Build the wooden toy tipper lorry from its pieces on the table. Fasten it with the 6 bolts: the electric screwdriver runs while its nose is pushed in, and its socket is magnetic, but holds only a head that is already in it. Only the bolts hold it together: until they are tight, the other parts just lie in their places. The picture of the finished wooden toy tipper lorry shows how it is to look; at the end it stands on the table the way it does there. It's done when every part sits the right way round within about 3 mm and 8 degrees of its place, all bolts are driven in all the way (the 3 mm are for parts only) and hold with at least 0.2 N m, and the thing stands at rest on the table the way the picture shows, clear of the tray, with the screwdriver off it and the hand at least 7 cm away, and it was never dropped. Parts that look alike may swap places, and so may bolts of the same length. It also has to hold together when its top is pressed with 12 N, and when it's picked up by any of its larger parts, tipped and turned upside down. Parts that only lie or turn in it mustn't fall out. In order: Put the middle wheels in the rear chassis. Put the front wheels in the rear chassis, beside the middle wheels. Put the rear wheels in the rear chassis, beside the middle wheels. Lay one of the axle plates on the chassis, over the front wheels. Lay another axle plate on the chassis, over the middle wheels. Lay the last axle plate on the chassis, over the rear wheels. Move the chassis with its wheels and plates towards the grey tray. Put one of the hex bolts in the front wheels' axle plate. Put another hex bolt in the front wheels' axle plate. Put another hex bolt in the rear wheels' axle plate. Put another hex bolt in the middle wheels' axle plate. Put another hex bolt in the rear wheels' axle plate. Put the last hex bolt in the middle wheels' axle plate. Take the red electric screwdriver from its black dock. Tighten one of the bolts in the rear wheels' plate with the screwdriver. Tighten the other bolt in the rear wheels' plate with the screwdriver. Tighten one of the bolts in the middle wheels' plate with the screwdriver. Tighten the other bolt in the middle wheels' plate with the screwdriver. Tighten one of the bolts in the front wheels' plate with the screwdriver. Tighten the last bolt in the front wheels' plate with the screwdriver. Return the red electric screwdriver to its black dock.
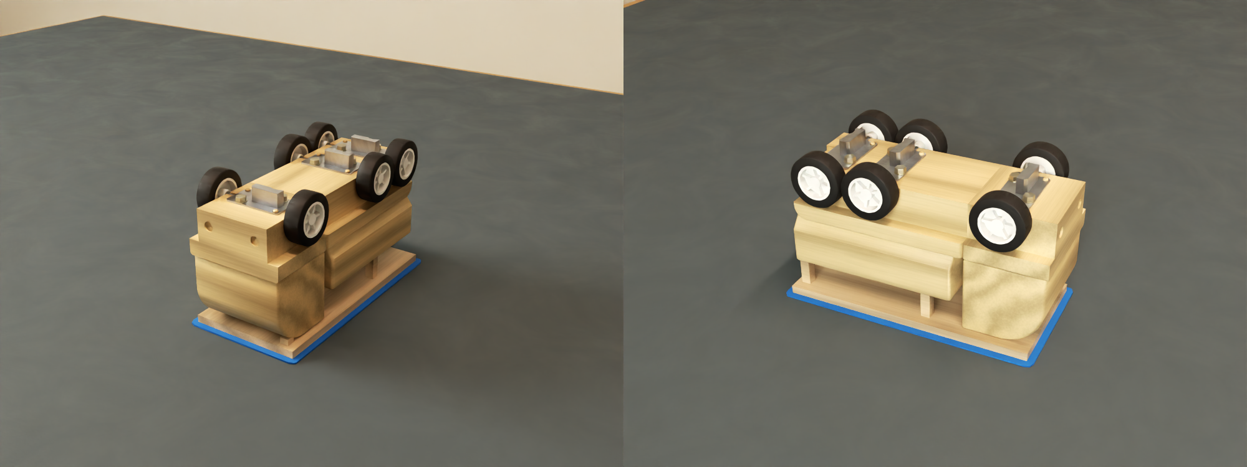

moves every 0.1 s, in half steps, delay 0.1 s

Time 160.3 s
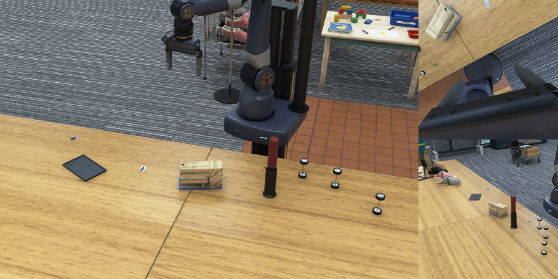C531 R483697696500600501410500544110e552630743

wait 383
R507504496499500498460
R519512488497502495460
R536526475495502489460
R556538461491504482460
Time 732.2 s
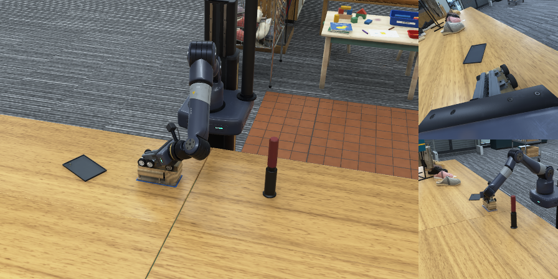C531 R449754642419543541545500589006e499674682

R501500502499500498504
hold
hold
hold
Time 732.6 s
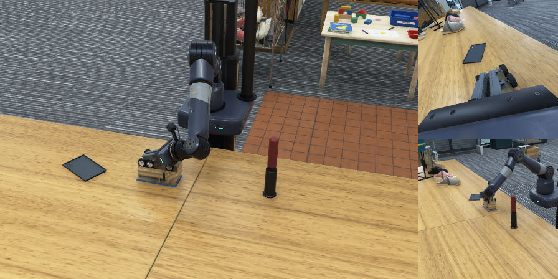C531 R450754642420543541545499589010e499674682

hold
hold
hold
hold
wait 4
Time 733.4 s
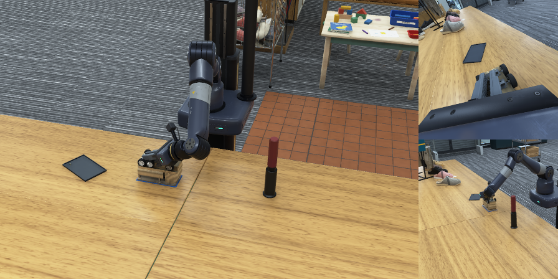C531 R449755642420543541545499589010e499674682

hold
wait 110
R501496502
R501494504
R502492506
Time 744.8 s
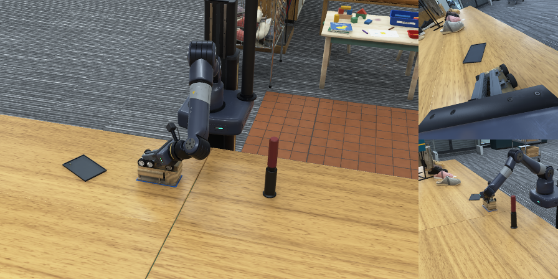C531 R450754642420543541545499589010e499674682

R502492506
R501488504
R501482504
R498478505
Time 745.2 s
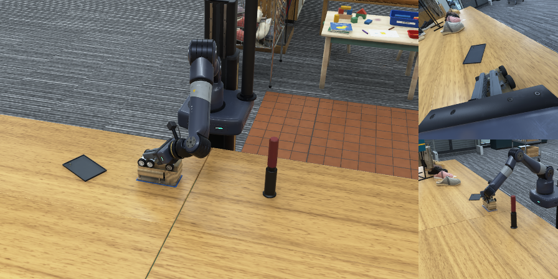C531 R450753642420543541545500589010e499672683

R492478507499502498500
R467486515495508491500
R436496522490514485500
R416506527485522478500
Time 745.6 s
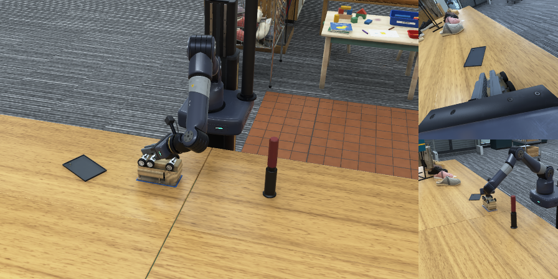C531 R447749644422546542547500588010e497669685

R412514527481526473500
R414518526478528470500
R414518526474532469500
R417520523472532470500
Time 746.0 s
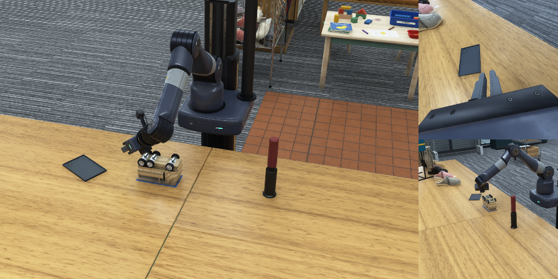C531 R428752649442566548563500577010e482667690

R417524523468534471500
R418524520467534474500
R418520520465534475500
R419518518463534480500
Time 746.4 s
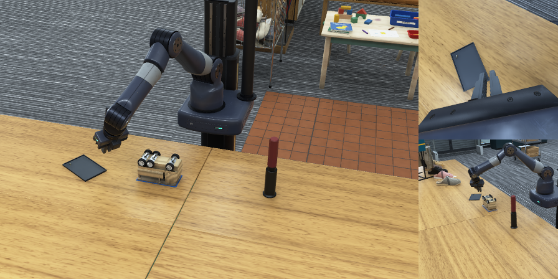C531 R412756654467584543579500561010e465668696

R415520519463534482500
R415522519464530484500
R417520518465528487500
R422522519469524492500
